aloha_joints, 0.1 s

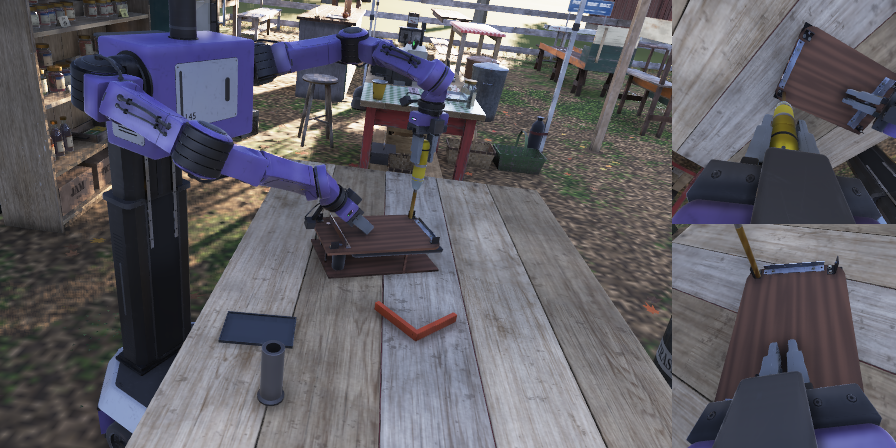R joints 80 4 68 85 -132 -32 63, 489 196 92, 37 65 -66, 87 -50 0, 14. L joints 115 58 62 88 -45 -101 29, 548 361 258, 1 0 -100, -47 -88 0, 34. Torso joints 772. Base. Camera 1014 -883 685, -44 78 -45, 84 53 10
[2.013, 1.017, 1.083, 1.529, -0.791, -1.770, 0.504, 0.36, 1.392, 0.075, 1.193, 1.484, -2.311, -0.561, 1.105, 0.14, 0.772, 0.000, 0.000, 0.000]

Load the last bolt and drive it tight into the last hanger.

[2.005, 1.018, 1.085, 1.525, -0.794, -1.761, 0.485, 0.00, 1.393, 0.071, 1.191, 1.478, -2.305, -0.556, 1.101, 0.14, 0.771, 0.000, 0.000, 0.000]
